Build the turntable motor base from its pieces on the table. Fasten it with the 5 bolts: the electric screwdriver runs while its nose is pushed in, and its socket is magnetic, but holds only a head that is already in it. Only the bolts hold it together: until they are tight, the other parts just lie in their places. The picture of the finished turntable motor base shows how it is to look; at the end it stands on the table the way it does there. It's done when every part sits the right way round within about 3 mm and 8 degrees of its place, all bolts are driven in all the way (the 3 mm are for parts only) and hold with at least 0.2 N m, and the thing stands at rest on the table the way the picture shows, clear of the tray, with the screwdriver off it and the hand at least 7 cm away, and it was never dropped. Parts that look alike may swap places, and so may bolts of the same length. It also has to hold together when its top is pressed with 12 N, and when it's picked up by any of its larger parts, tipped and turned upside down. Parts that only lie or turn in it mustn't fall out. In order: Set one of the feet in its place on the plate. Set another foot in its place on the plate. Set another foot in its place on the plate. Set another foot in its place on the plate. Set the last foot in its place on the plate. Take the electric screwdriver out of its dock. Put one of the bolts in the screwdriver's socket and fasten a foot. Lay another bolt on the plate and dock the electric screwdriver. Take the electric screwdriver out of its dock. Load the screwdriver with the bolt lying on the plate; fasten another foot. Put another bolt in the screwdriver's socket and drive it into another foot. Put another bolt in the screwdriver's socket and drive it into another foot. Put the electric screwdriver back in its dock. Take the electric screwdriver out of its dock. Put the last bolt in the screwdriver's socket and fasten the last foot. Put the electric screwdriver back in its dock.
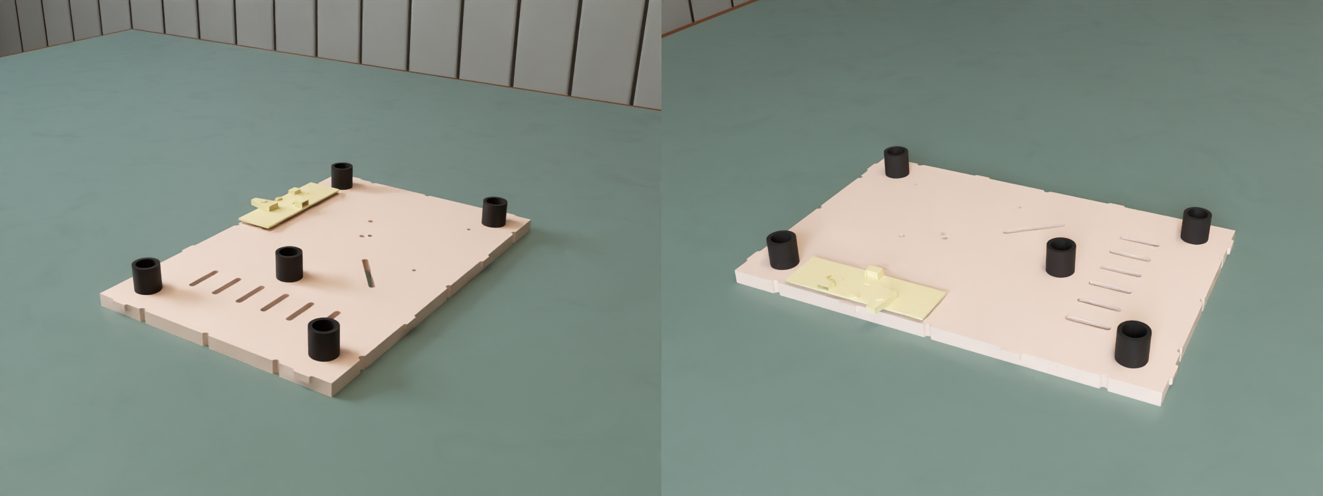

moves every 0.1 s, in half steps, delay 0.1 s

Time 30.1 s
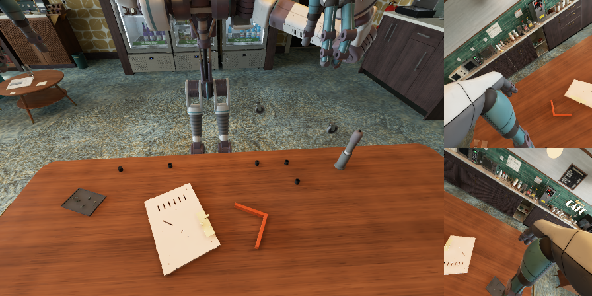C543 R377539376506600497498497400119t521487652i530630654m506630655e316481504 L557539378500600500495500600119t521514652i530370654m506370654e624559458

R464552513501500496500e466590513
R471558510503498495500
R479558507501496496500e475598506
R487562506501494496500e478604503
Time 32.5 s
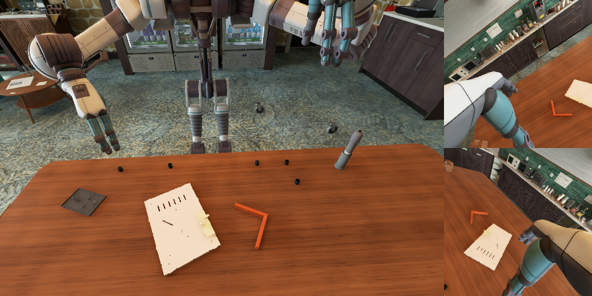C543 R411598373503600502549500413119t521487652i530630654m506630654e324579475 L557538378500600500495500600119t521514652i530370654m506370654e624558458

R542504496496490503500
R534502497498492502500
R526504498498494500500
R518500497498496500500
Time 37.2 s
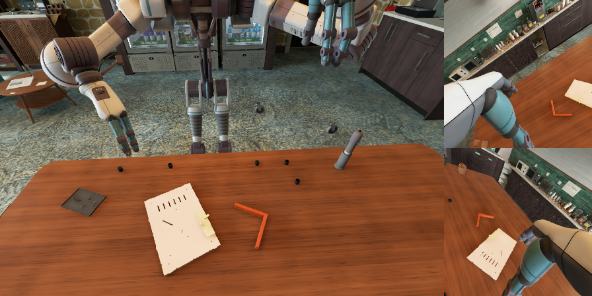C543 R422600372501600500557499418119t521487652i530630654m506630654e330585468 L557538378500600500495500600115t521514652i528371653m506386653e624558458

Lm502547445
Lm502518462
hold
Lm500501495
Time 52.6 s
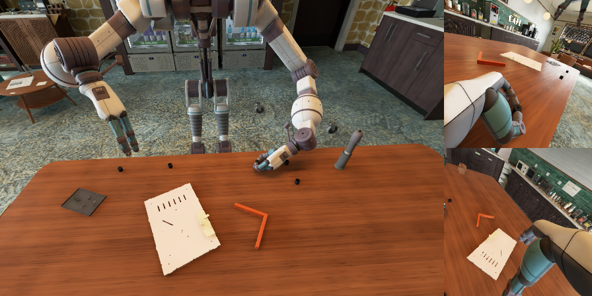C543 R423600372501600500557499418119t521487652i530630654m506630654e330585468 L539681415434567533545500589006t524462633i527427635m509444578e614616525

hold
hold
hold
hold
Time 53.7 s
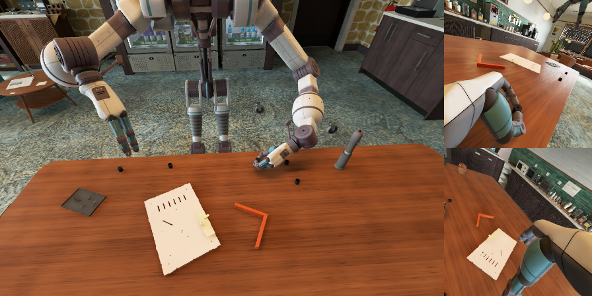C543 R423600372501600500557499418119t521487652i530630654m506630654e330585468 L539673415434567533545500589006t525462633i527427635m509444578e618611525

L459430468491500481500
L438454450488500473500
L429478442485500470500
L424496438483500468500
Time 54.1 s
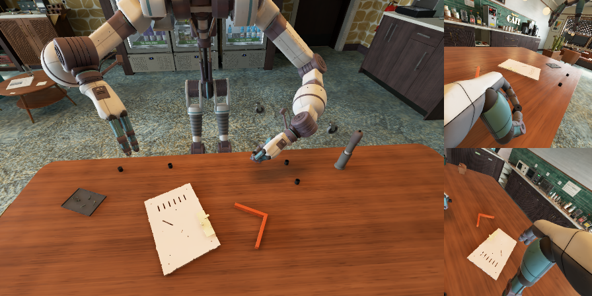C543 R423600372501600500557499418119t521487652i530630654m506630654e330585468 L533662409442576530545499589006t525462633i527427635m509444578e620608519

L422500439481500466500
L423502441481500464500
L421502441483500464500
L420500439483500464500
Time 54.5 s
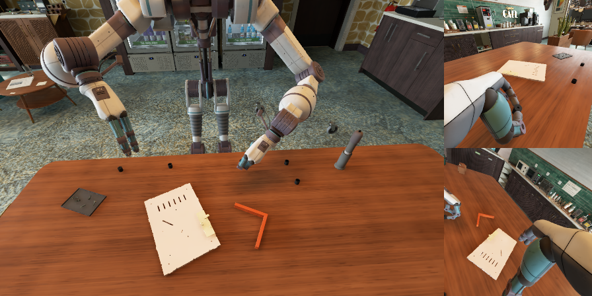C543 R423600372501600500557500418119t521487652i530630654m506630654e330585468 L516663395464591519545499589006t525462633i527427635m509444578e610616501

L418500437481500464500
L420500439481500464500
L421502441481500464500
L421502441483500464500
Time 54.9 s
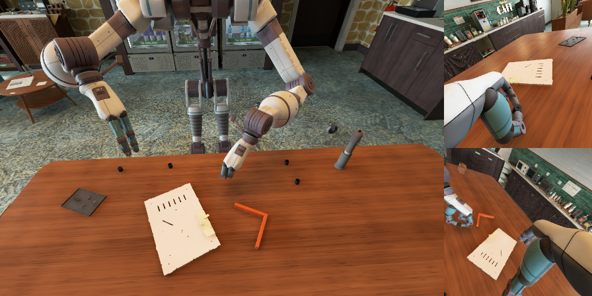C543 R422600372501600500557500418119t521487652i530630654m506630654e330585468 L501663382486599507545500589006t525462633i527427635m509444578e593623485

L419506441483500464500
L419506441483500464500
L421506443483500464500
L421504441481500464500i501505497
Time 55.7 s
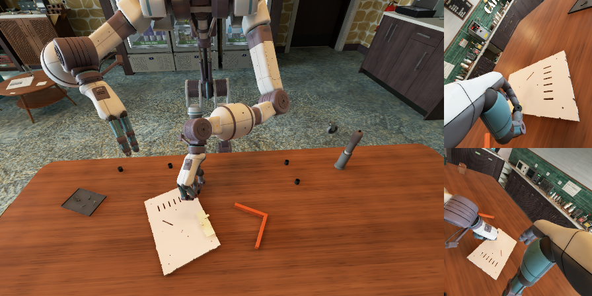C543 R423600372501600500557500418119t521487652i530630654m506630654e330585468 L471664357533593484545500590006t525462633i527428635m509444578e553626457

L421512443483502464500
L425512446483500466500
L428520452485500470500
L451534467489502477500
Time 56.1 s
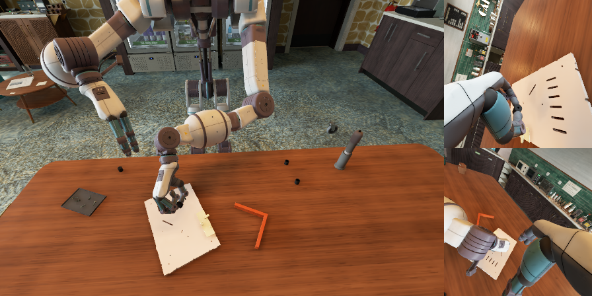C543 R422600372501600500557500418119t521487652i530630654m506630654e330585468 L458665346551582474545500589006t525462633i527428635m509444578e537622448

L475550483494502489500
L495550497497502496500e484502502
L500536500
L502520500
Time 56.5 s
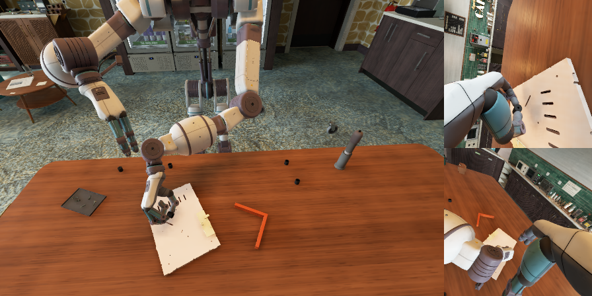C543 R422600372501600500557500418119t521487652i530630654m506630654e330585468 L451673342560574470545500589006t525462633i527428635m509444578e525619446

hold
hold
hold
hold
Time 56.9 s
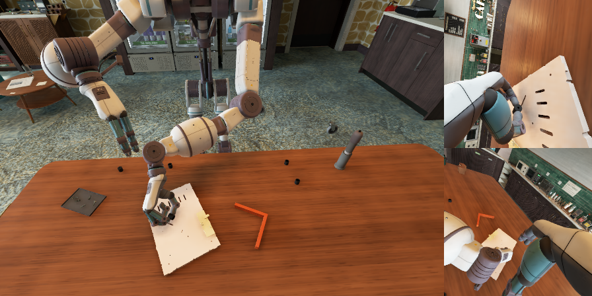C543 R422600372501600500557499418119t521487652i530630654m506630654e330585468 L451675342559575470545500589006t525462633i527428635m509444578e525620446

hold
hold
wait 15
L500502502
L498506502
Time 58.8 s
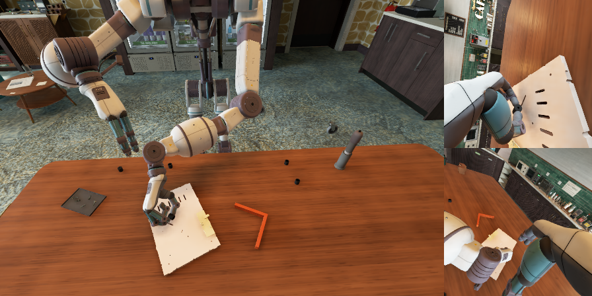C543 R422600372501600500557499418119t521487652i530630654m506630654e330585468 L451675342559575470545500589006t525462633i527428635m509444578e525620446

L498510502
L498510502
L498508502
L498508502
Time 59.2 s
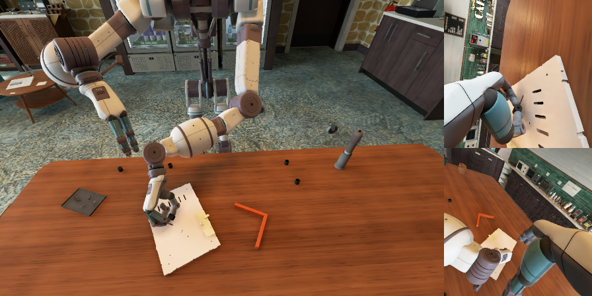C543 R422600372501600500557499418119t521487652i530630654m506630654e330585468 L451677342559575470545500589006t525462633i527428635m509444578e525620447

L500506500
L502506500
L500504500
hold
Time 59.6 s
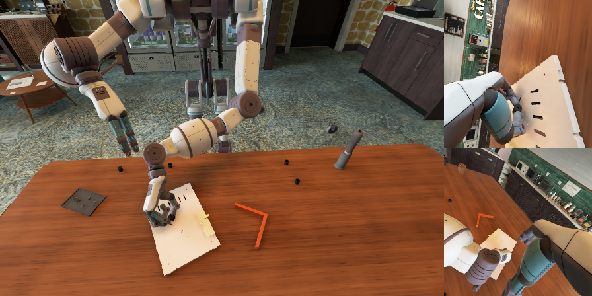C543 R423600372501600500557499418119t521487652i530630654m506630654e330585468 L451678342559575470545500589006t524462633i527428635m509444578e524621447

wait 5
Lt500498499i500502499
Lt500501500i500500501
Li500499500
Lt500501500
Lt500501500i500499499
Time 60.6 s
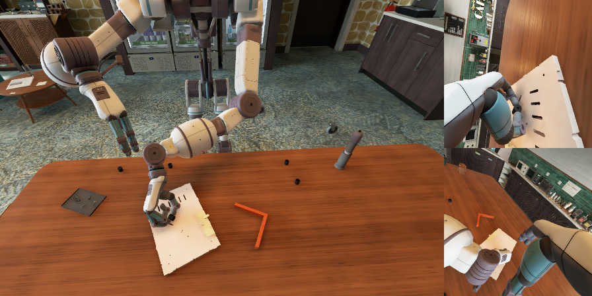C543 R422600372501600500557499418119t521487652i530630654m506630654e330585468 L451678342559575470545500589007t524463633i527427635m509444578e524621447

Lt501502500i500498500
Lt500506501i499493500m500501502
Lt500509500i498487500m500501507
Lt500505500i498486500m500501511
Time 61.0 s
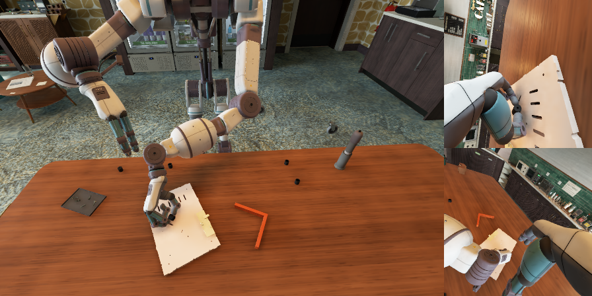C543 R423600372501600500557499418119t521487652i530630654m506630654e330585468 L451678342559575470545500589011t524466633i527424635m509445579e524621447

Lt500501499i499493500m500501509
Lt500497500i500500501m500500507
Lt500498500i500503500
Li500502500m500499503
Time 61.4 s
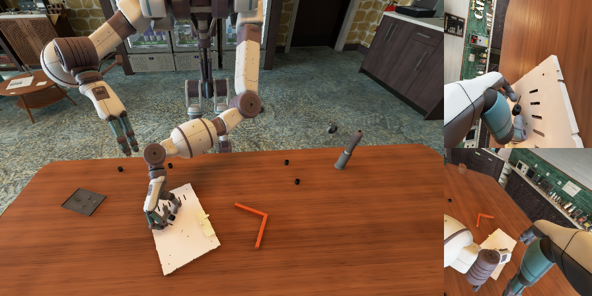C543 R422600372501600500557499418119t521487652i530630654m506630654e330585468 L451678342559575470545500589021t524471633i525412635m509446590e524621447

hold
L500500500503500504500m500500501
L500498500505500507500
L502498500509500517500
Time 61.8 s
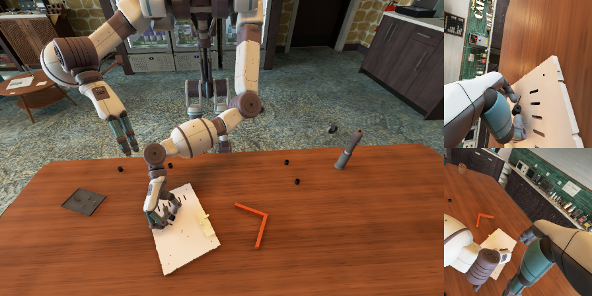C543 R422600372501600500557499418119t521487652i530630654m506630654e330585468 L451678342557576471545500589019t524469633i525414635m509446593e525621447

L502498502512500525500
L504500501515500530500
L502498500517500532500
L504498497517500534500
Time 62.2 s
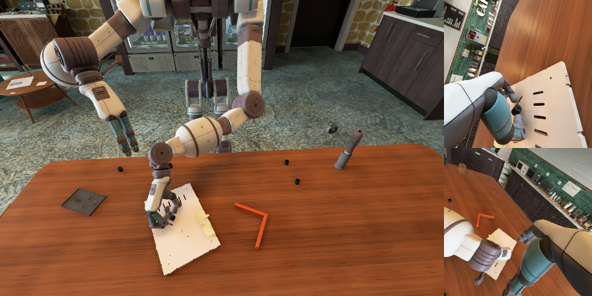C543 R423600372501600500557499418119t521487652i530630654m506630654e330585468 L450678343544587477545500589019t524469633i525414635m509446593e528622449

L502498498517500536500e531504504
L504500499517498536500
L506500499517498534500
L502500500517500534500
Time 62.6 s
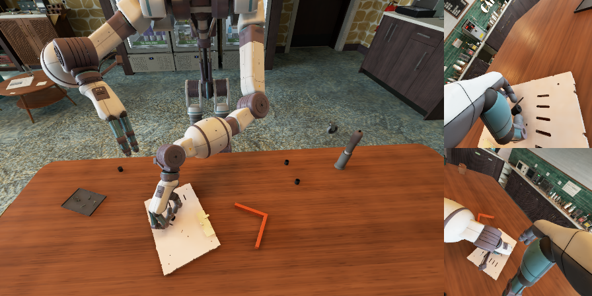C543 R423600372501600500557499418119t521487652i530630654m506630654e330585468 L450678343520598491545500589019t524469633i525414635m509446593e535623450

L504502499517500534500
L506502499517500536500
L506502497515500536500
L506502497515500536500
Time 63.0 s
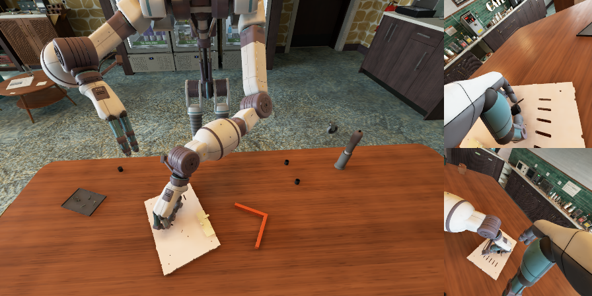C543 R422600372501600500557499418119t521487652i530630654m506630654e330585468 L450679343499600501545499589019t524469633i525414635m509446593e538624451

L504504499517500534500
L506504499517500534500
L504504497517500534500
L506506497517500536500
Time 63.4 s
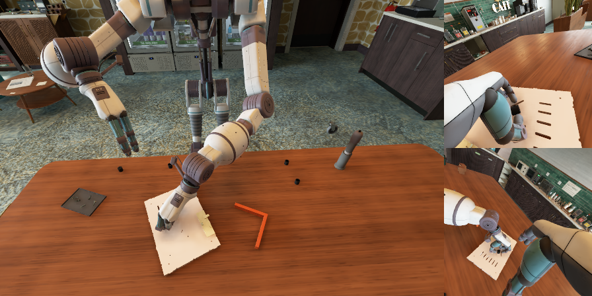C543 R422600372501600500557499418119t521487652i530630654m506630654e330585468 L449679344476596513545500589019t524469633i525414635m509446593e541625452

L504506497517500536500
L506506499517500534500
L504506499515498532500
L504504497514498528500
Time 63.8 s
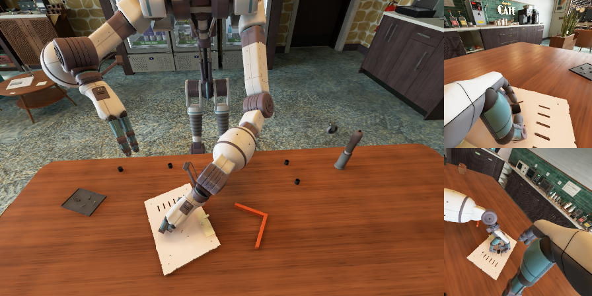C543 R423600372501600500557499418119t521487652i530630654m506630654e330585468 L449679344454586524546499589019t524469633i525414635m509446593e541625453

L502506500512500525500
L502502498509500517500
L500504500506500511500
L500502500503500506500
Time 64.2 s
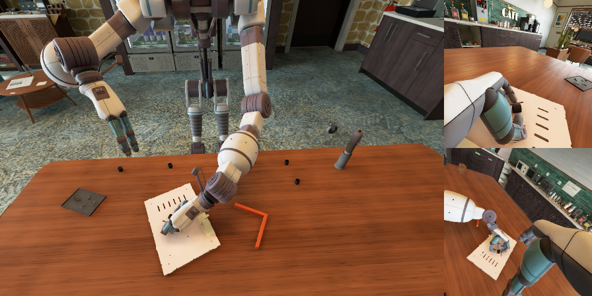C543 R423600372501600500557499418119t521487652i530630654m506630654e330585468 L449680344442576530545499589019t524469633i525414635m509446593e539625453

hold
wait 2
Lt500496500i501504500
Lt500495500i501505500
hold
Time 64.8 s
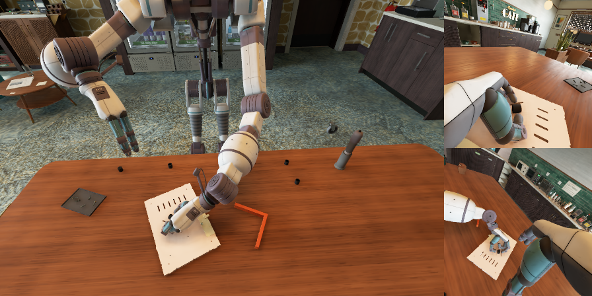C543 R422600372501600500557499418119t521487652i530630654m506630654e330585468 L449680344441575530545500589018t525469633i525415635m509446593e538625453

Li500505500
Li500505500
Lt499499500i500505500
Lt499498500i500505500
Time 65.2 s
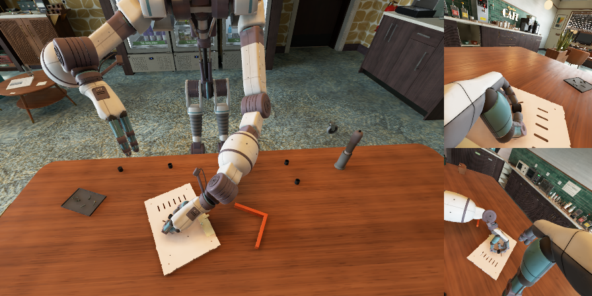C543 R423600372501600500557499418119t521487652i530630654m506630655e330585468 L449680344441575530545499589010t525464633i526422635m509446593e538625453

Lt499497500i500505500
Lt499496500i500505500
Lt499500499i500501499
Lt500498498i501502498m500500498
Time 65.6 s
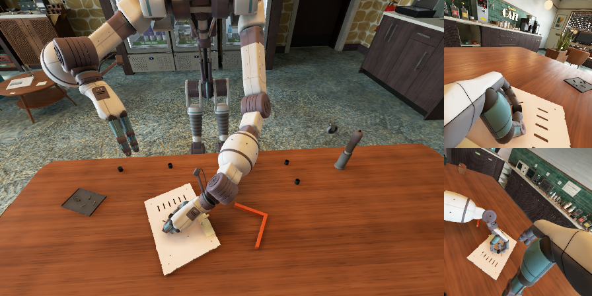C543 R423600372501600500557499418119t521487652i530630654m506630655e330585468 L449680344441575530545499589006t525463633i527426636m509446593e538625453

Lt500496498i501504497m500501496
hold
Lt500495499i500505498m500500496
Lt500494499m500500496
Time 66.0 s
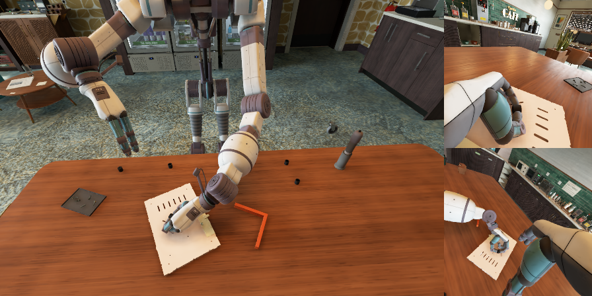C543 R422600372501600500557499418119t521487652i530630654m506630654e330585468 L449680344441575530545499589005t524462632i527427634m509447589e538625453

Li501505499m500500496
Lm500500496
Lm500500496
Lm500500496
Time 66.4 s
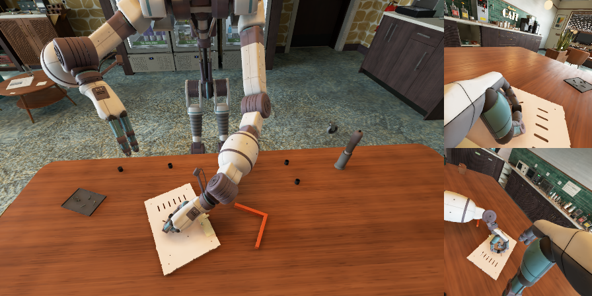C543 R423600372501600500557499418119t521487652i530630654m506630654e330585468 L449680344441575530545500589005t524462633i527427635m509446585e538625453

Lm500500496
Lt501495498m500499497
hold
Lm500498499
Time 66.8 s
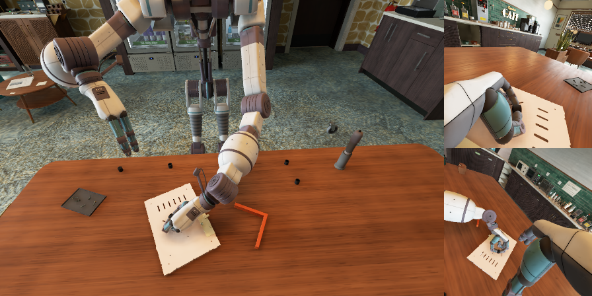C543 R423600372501600500557499418119t521487652i530630654m506630654e330585468 L449680344441575530545500589005t525462633i527427635m509446579e538625453

hold
hold
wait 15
Li501506497
L498500500
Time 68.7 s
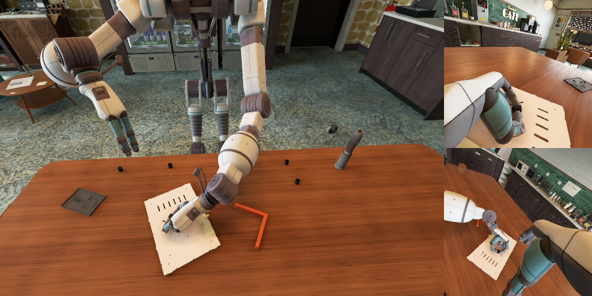C543 R423600372501600500557499418119t521487652i530630654m506630654e330585468 L449680344441575530545500589006t525462633i527427635m509444579e538625453

L500486500
L500468500
L502440502498500498500e530494500
L501422508497500492500
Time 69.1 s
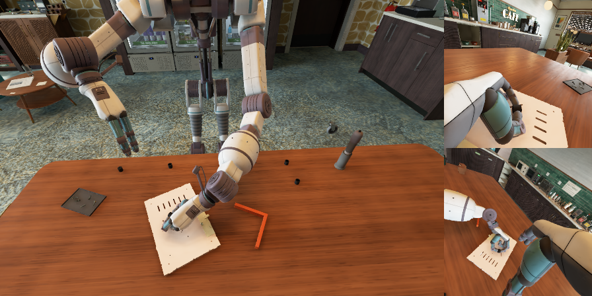C543 R422600372501600500557499418119t521487652i530630654m506630655e330585468 L449676344441575530545500589006t525462633i527427635m509444579e539625453

L502430516491500483500
L504462526488500473500
L507490531485502468500
L504494530483502466500
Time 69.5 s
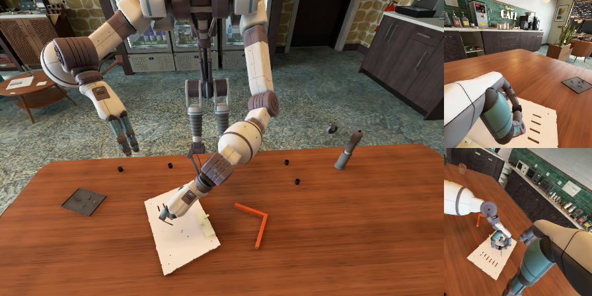C543 R423600372501600500557500418119t521487652i530630654m506630654e330585468 L450665347452584525545500589006t525462633i527427635m509444579e547624454

L504494530483500464500
L503498532485500464500
L505498532483500464500
L505498532483502464500
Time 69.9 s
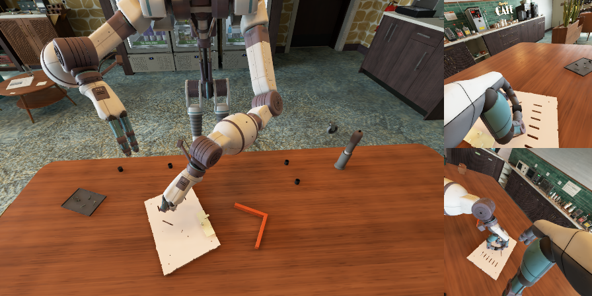C543 R422600372501600500557499418119t521487652i530630654m506630654e330585468 L452665353474596513545500589006t525462633i527427635m509444579e552625456

L505498532485502464500
L505500532485500464500
L505500532483500464500
L503502532483500464500t501495499
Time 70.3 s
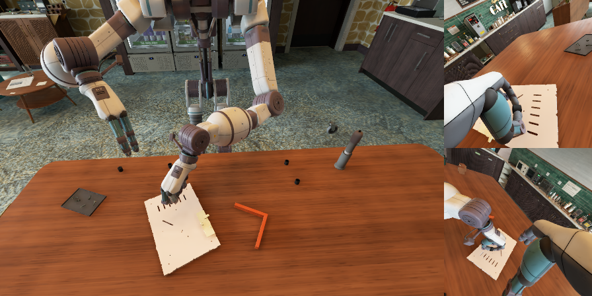C543 R423600372501600500557499418119t521487652i530630654m506630654e330585468 L455665359498600501545500589006t525462633i527427635m509444579e553626457

L502500530485500464500
L502502530485500464500
L502502530482502462500
L505504532482500462500
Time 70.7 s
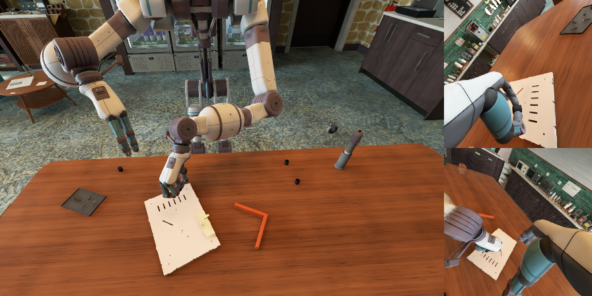C543 R422600372501600500557499418119t521487652i530630654m506630654e330585468 L457664364522597489545500589006t525462633i527427635m509444579e552626458

L505502532485500464500e486498490
L505504532485500464500i500505498
L504504530484500462500
L504504530482500462500t501494498i501505498
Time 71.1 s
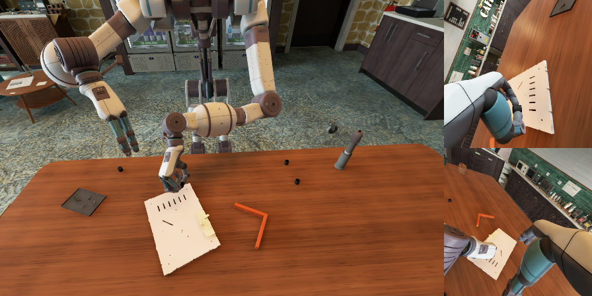C543 R423600372501600500557500418119t521487652i530630654m506630654e330585468 L459665370545586477545500589006t525462633i527427635m509444579e550626457

L504506530483500464500
L506510529485500468500
L503526522490500475500
L504546512494500485500e486504504
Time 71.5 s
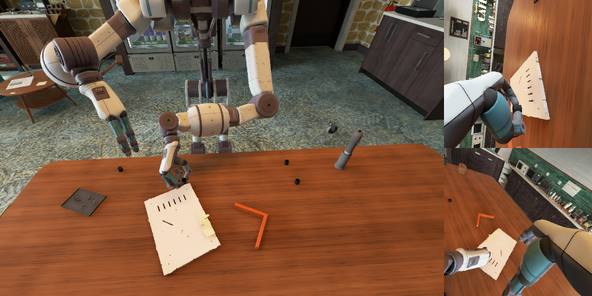C543 R422600372501600500557500418119t521487652i530630654m506630655e330585468 L461665376563571468545501589006t525462633i527427635m509444579e547627457

L501552504
L502536500499500496500
L500518500
hold
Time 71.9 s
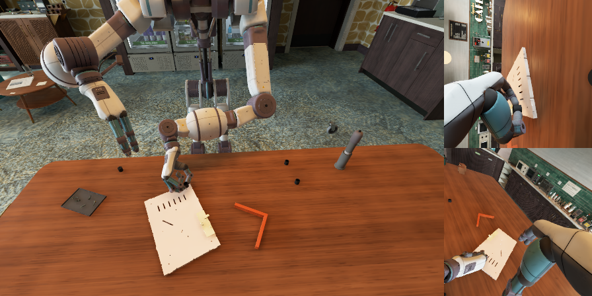C543 R422600372501600500557499418119t521487652i530630654m506630654e330585468 L462674376567566466545500589006t525462633i527427635m509444579e545628458

L498502500500500502500
L500500500
hold
hold
